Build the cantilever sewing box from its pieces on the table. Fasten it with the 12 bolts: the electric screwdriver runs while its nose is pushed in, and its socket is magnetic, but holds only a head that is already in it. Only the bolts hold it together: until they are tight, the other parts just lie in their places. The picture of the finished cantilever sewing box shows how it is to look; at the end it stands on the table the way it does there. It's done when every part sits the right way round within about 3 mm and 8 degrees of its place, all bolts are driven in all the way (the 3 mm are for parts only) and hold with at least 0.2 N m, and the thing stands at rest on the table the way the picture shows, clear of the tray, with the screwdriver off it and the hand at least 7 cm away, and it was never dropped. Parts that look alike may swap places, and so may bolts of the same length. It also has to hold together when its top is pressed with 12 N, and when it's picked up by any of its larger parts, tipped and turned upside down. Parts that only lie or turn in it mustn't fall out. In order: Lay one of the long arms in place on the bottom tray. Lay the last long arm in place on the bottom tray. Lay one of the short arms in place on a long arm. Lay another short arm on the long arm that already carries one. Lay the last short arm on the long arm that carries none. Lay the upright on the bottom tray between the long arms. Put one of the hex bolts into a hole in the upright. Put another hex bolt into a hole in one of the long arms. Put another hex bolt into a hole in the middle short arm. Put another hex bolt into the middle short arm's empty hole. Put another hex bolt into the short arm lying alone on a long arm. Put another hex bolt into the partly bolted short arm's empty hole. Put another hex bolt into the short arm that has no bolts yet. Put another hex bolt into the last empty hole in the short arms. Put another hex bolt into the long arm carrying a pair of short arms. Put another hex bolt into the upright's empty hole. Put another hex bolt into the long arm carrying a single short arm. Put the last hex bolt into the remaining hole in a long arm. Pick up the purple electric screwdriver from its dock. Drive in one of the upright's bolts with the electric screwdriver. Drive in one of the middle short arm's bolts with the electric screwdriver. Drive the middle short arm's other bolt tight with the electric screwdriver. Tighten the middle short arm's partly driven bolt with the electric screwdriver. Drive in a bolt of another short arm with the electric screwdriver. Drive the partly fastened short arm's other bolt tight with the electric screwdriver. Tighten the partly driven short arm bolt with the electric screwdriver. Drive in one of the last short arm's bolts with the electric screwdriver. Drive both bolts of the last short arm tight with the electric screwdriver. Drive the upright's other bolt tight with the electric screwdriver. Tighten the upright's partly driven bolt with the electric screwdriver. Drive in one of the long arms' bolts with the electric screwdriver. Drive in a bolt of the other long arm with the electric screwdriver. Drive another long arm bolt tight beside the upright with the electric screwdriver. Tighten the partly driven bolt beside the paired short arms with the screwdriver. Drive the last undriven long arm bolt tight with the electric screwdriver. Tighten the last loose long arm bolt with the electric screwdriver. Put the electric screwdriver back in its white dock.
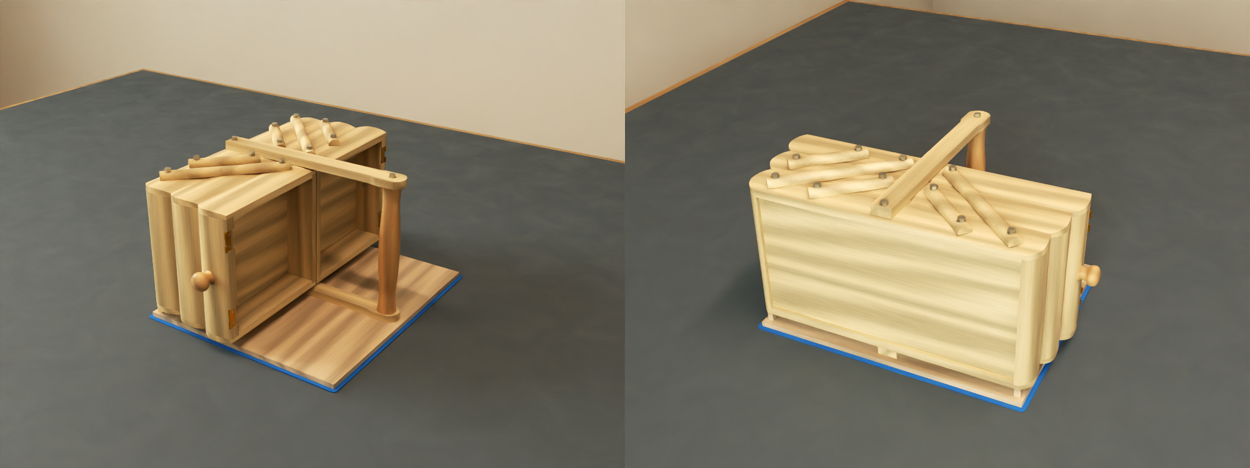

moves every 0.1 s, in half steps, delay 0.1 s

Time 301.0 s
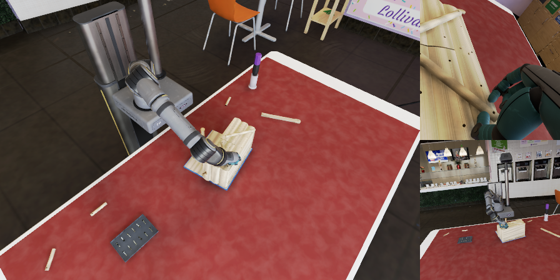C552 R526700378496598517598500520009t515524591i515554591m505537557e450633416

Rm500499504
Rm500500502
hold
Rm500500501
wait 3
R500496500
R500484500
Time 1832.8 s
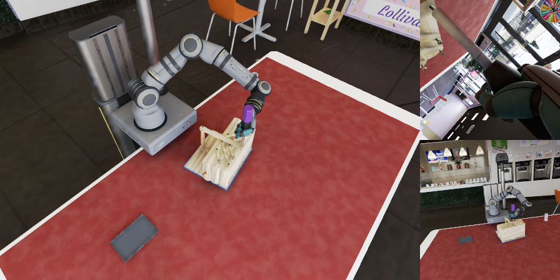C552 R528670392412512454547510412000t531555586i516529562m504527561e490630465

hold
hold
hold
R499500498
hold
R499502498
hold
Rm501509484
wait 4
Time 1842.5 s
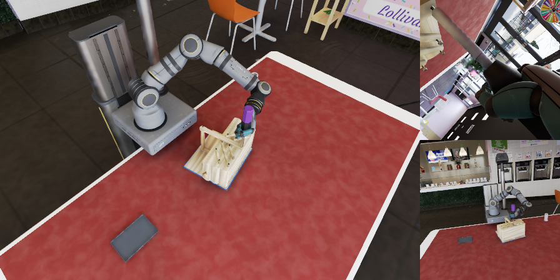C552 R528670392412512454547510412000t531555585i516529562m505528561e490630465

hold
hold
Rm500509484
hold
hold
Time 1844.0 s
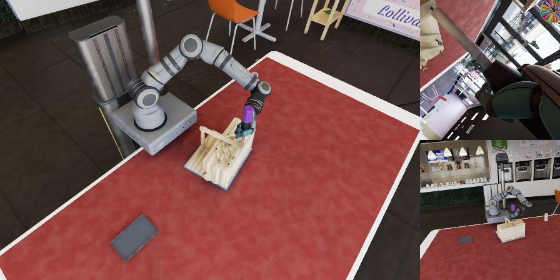C552 R528670392412512454547510412000t531555585i516529562m504528561e490630465

Rm500509484
hold
hold
hold
hold
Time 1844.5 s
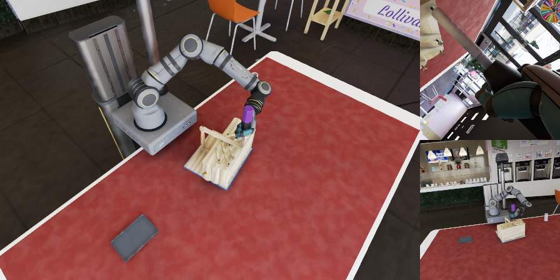C552 R528670392412512454547510412000t531555585i516529562m504527561e490630465

hold
hold
Rm501509484
hold
hold
hold
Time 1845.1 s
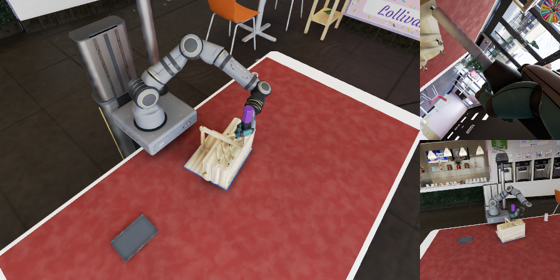C552 R528670392412512454547510412000t531555585i516529562m505528561e490630465

hold
hold
Rm500509484
R497500497
R497504497
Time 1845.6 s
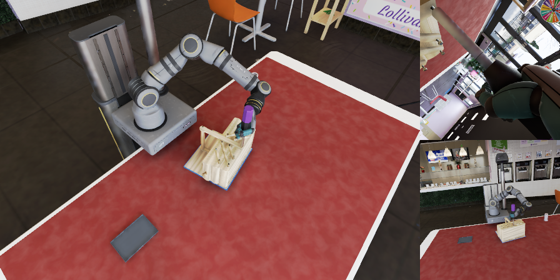C552 R528670392412512454547510412000t531555585i516529562m505528561e490630465

R497506497
R497508497
R497508497
Rm499509484
hold
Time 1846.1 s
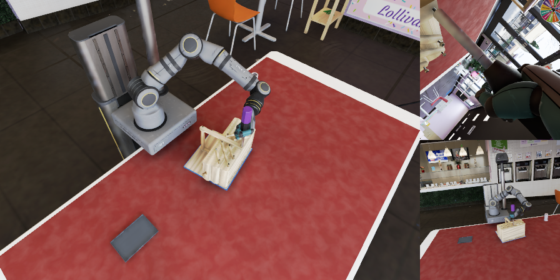C552 R528671392412514454547509412000t531555585i516529562m505528561e490630465

R500504498
hold
R499506498
Rm500509484
R499504498
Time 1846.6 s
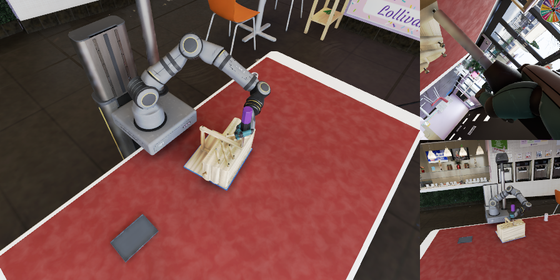C552 R528671392412514454547509412000t531555586i516529562m504528561e490630465

Rm501509484
Rt497508495
hold
hold
hold
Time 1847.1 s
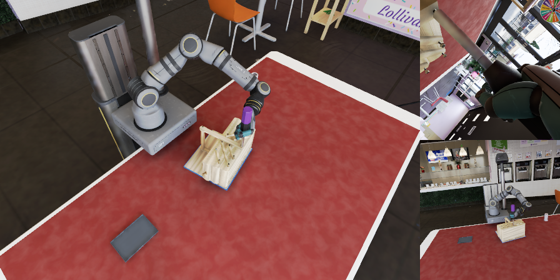C552 R528671392412514454547509412000t530555586i516529562m505527561e490630465

hold
R499502498
hold
hold
hold
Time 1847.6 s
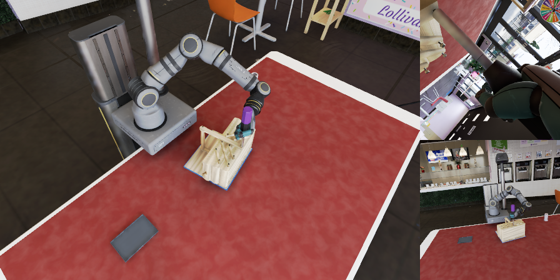C552 R528671392412514454547509412000t530555586i516529562m505527561e490630465

Rt498508495
R499504498
hold
hold
hold
hold
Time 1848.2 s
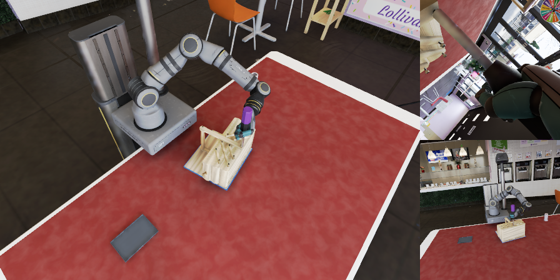C552 R528671392412514454547509412000t531555586i516529562m505527561e490630465

hold
hold
hold
hold
hold
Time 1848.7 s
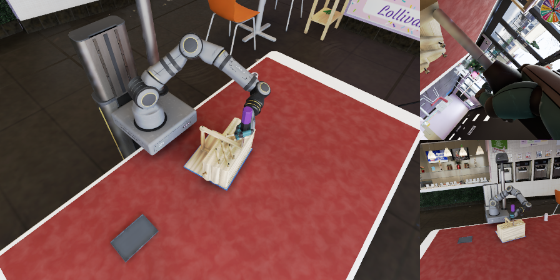C552 R528671392412514454547509412000t531555586i516529562m505527561e490630465

hold
hold
hold
Rm500509484
hold
hold
hold
hold
Ri502508479
hold
hold
hold
hold
hold
hold
hold
hold
hold
hold
hold
hold
hold
hold
Ri501508479
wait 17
Rm500510485
hold
Ri502508479
hold
R499500498
R499496498
hold
